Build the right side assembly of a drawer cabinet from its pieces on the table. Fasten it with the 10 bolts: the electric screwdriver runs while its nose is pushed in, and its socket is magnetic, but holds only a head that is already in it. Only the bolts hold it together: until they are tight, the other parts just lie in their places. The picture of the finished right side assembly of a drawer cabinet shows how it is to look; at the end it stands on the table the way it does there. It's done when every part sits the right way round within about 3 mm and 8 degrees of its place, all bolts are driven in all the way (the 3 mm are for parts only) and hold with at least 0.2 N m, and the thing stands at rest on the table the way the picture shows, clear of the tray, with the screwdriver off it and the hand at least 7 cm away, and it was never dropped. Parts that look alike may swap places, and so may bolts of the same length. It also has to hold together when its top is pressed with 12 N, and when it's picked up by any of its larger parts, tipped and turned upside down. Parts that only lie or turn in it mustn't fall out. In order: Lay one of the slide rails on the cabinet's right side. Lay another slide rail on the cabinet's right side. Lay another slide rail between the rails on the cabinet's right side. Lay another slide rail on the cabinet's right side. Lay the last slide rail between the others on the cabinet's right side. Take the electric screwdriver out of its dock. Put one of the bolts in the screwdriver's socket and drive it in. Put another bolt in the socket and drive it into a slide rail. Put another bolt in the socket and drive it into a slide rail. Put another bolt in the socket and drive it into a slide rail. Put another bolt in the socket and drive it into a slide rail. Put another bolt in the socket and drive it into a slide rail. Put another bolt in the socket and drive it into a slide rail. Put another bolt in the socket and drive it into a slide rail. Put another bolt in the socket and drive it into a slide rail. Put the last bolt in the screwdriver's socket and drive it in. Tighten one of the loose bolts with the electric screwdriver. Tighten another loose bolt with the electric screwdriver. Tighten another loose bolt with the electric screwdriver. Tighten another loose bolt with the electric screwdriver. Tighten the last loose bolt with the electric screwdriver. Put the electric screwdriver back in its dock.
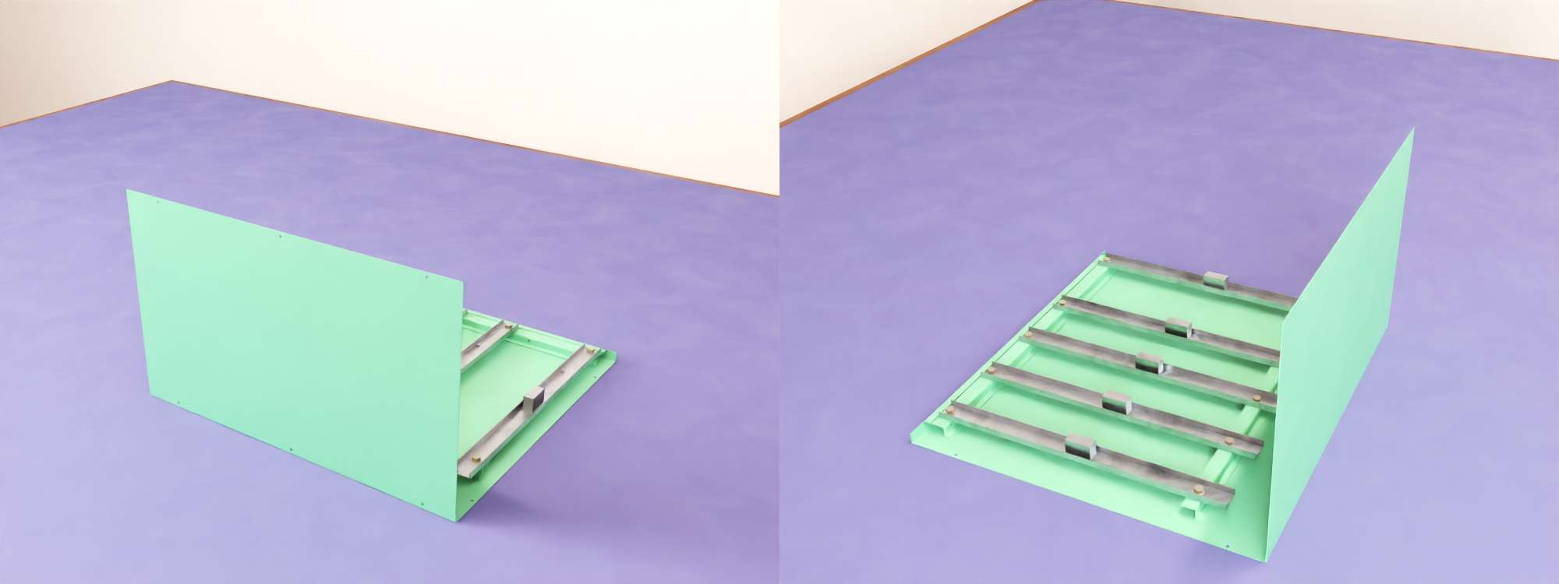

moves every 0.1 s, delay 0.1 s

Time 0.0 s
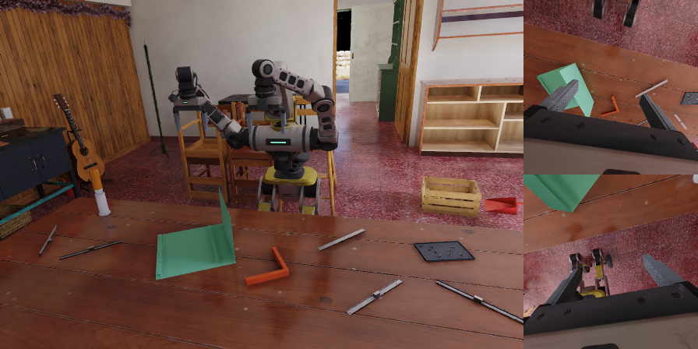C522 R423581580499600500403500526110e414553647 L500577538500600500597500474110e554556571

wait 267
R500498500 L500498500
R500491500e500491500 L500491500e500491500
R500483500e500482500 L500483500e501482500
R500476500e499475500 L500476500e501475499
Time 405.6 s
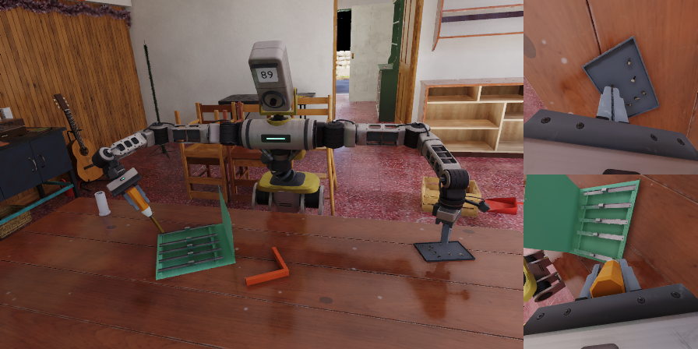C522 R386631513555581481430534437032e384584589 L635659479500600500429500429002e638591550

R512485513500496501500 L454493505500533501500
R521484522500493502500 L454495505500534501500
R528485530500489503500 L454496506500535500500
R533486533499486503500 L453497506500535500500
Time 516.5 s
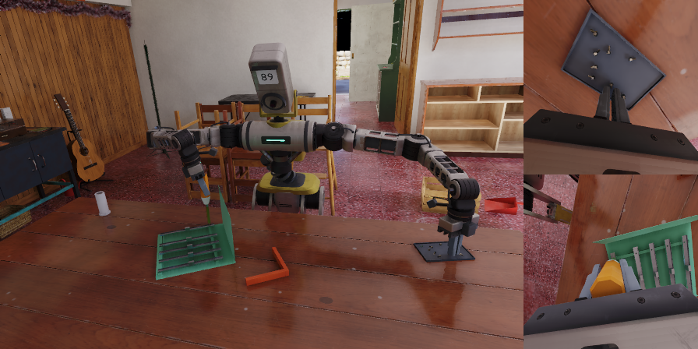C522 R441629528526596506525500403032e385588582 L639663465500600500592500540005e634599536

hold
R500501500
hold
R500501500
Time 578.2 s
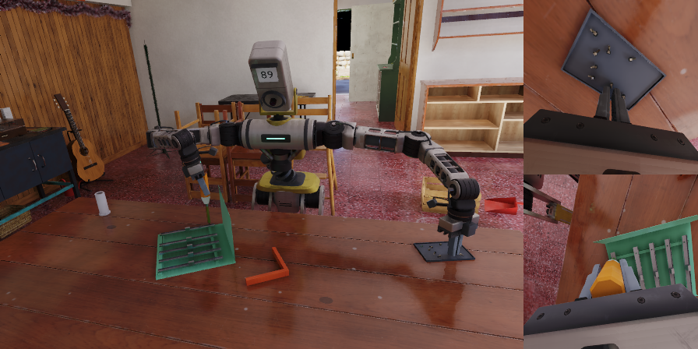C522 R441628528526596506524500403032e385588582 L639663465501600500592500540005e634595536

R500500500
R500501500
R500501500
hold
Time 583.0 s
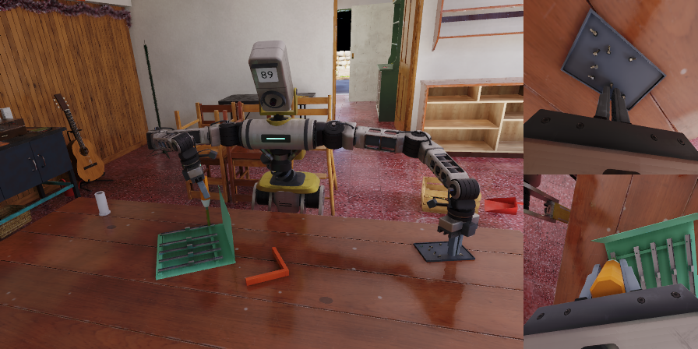C522 R441631528526596506525499403032e385590583 L639663465500600500592500540005e634596536

hold
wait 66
R501501500
R501503500
R500505500
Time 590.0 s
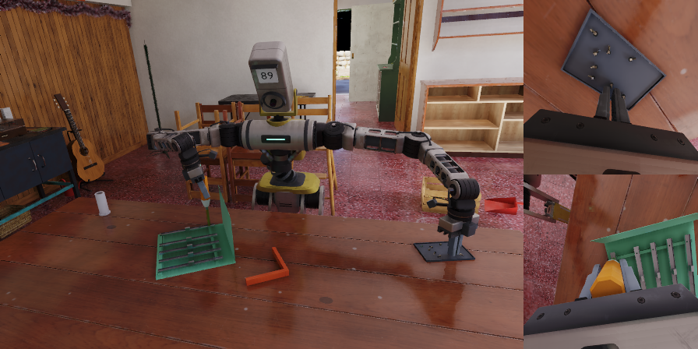C522 R441631528526596506524499403032e385591583 L639663465501600500592500540005e634596536

R500505500
R500504500
R500504500
hold
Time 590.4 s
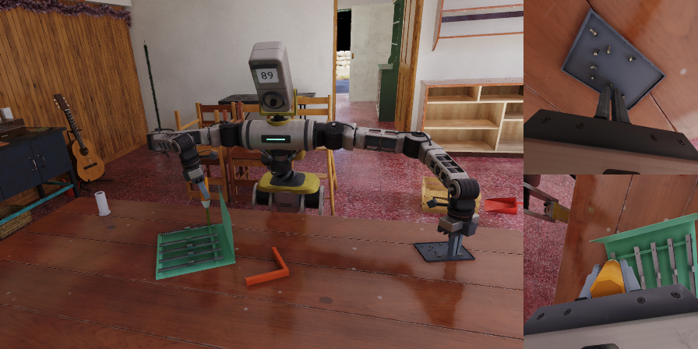C522 R441632528526596506524500403032e385591583 L639663465500600500592500540005e634596536

R500504500
hold
hold
R500504500
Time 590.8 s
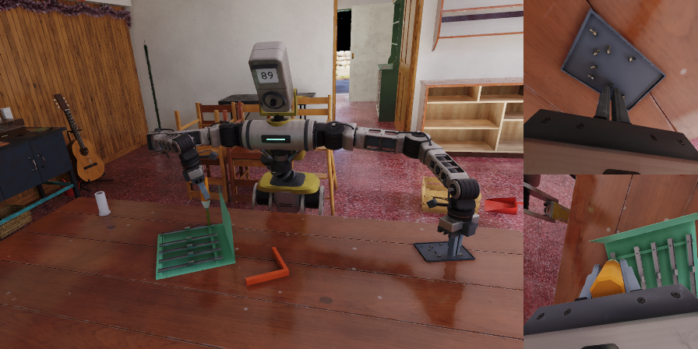C522 R441632528526596506524500403032e385591583 L639663465500600500592500540005e634596536

hold
hold
hold
R500504500
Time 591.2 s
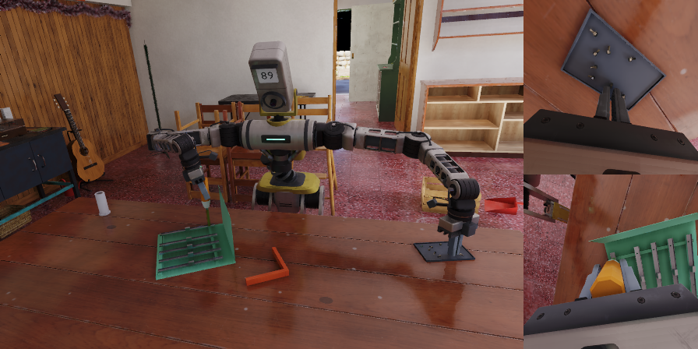C522 R441633528526596506525500403032e385591583 L639663465500600500592500540005e634596536

hold
hold
R500504500
hold
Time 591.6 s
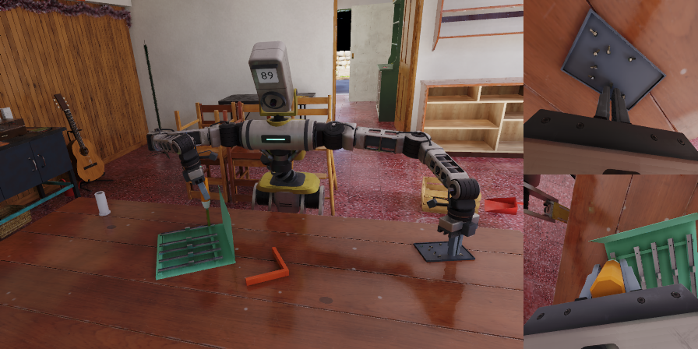C522 R441633528526596506525500403032e385591583 L639663465500600500592500540005e634596536

hold
R500504500
hold
hold
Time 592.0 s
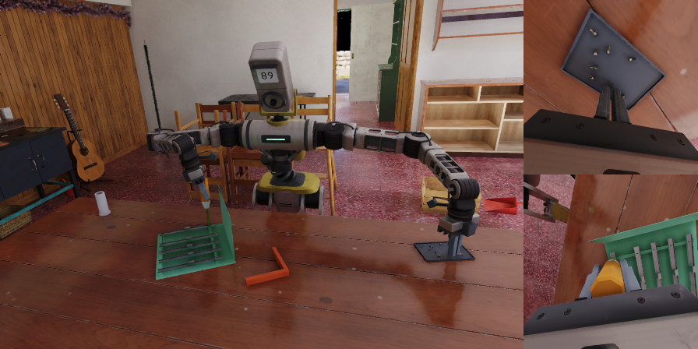C522 R441633528526596506525500403032e385591583 L639663465500600500592500540005e634596536

R500504500
hold
hold
hold
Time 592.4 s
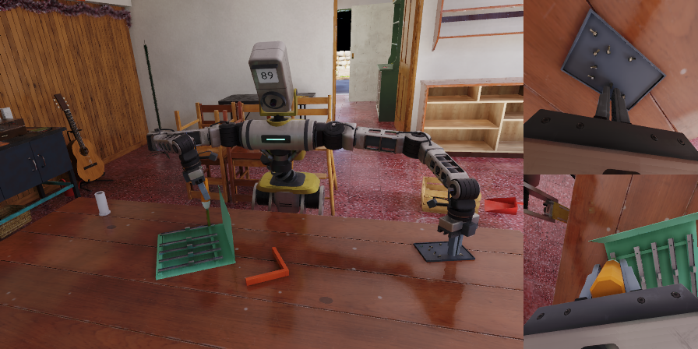C522 R441633528526596506525500403032e385591583 L639663465500600500592500540005e634596536

hold
hold
R500502500
R500498500
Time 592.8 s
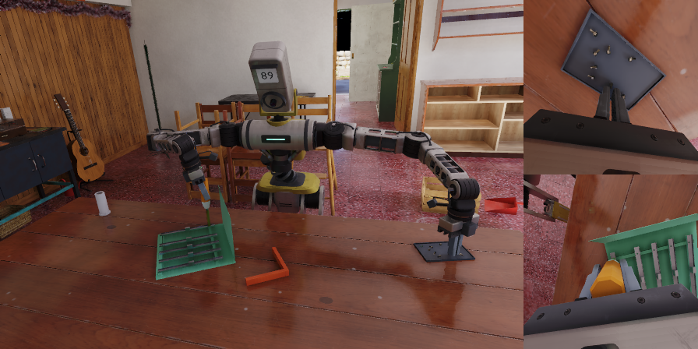C522 R441633528525596506526500403032e385591583 L639663465500600500592500540005e634596536

R500496500
hold
hold
hold
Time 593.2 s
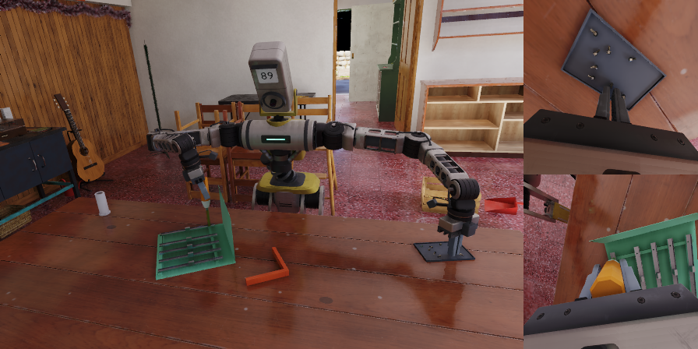C522 R441632528526596506525500403032e385591583 L639663465501600500592500540005e634596536

hold
hold
hold
hold
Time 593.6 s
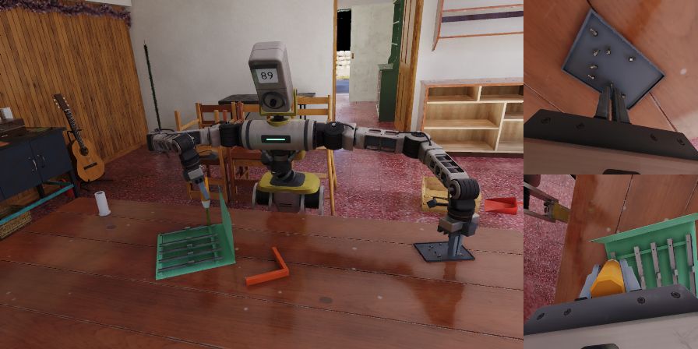C522 R441632528526596506525500403032e385591583 L639663465501600500592500540005e634596536

hold
hold
hold
hold
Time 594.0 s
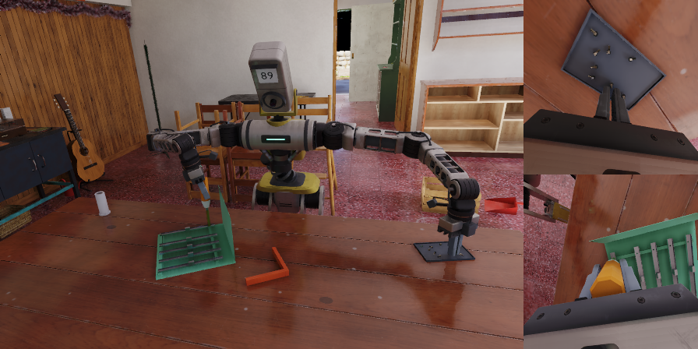C522 R441632528526596506525500403032e385591583 L639663465501600500592500540005e634596536

hold
hold
hold
hold
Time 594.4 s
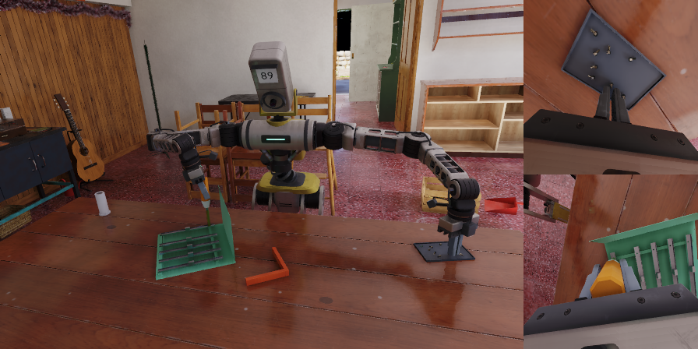C522 R441632528526596506525500403032e385591583 L639663465501600500592500540005e634596536

hold
hold
hold
hold
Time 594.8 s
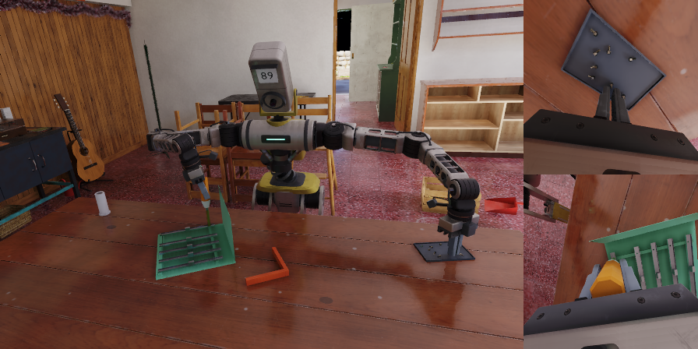C522 R441632528526596506525500403032e385591583 L639663465501600500592500540005e634596536

hold
hold
hold
hold
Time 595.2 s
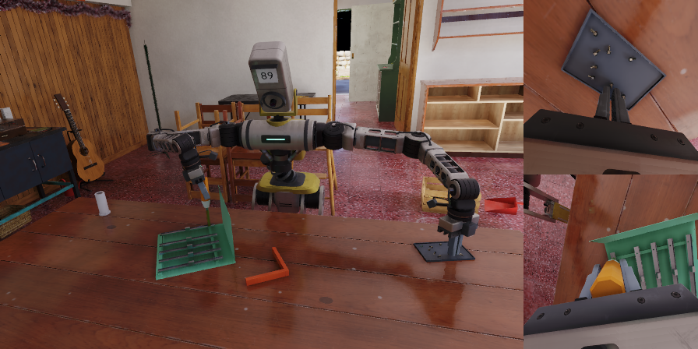C522 R441632528526596506525500403032e385591583 L639663465501600500592500540005e634596536

hold
hold
hold
hold
